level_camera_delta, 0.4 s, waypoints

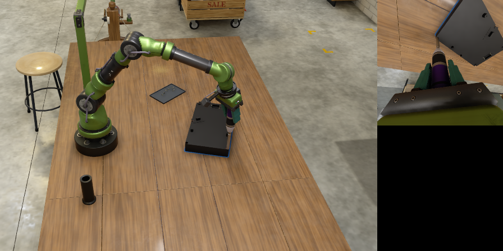R 187 945 1296, 23 95 19, -62 -1 78, 40. Camera 1902, 2 61 79, 100 -3 0

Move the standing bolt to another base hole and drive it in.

R502501499500500501490
